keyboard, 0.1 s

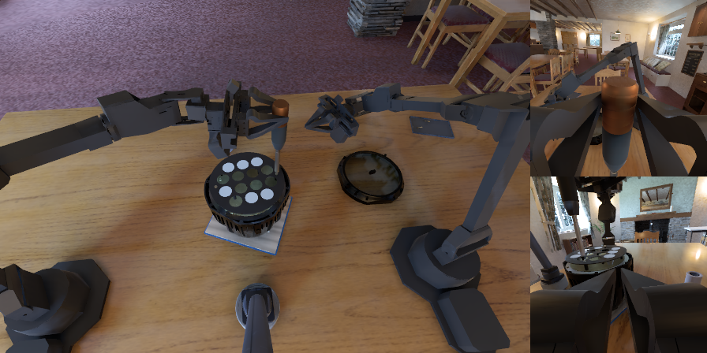R 119 450 495, -89 6 -45, -45 2 89, 5. L 30 296 356, 100 6 0, 0 0 -100, 30. Head -6 54. Camera 659, 0 81 59, 100 0 0

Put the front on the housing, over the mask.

L> r2 x5
